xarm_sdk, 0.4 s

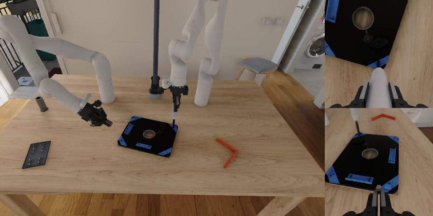R 410 -235 117, 7 78 -62, 100 -8 0, 3. L 338 118 186, -1 1 -100, -100 -4 1, 30. Camera 1072 28 783, -77 2 -64, 0 100 4
right.set_servo_cartesian([410.4, -234.8, 117.4, 179.8, -51.7, 85.4])
right.set_gripper_position(27)
left.set_servo_cartesian([338.3, 117.6, 185.6, 179.6, 0.4, -87.7])
left.set_gripper_position(298)

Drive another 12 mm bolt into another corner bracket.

right.set_servo_cartesian([410.3, -235.0, 117.1, 179.8, -51.7, 85.4])
right.set_gripper_position(0)
left.set_servo_cartesian([336.7, 117.9, 180.1, 179.6, 0.2, -87.8])
left.set_gripper_position(2)
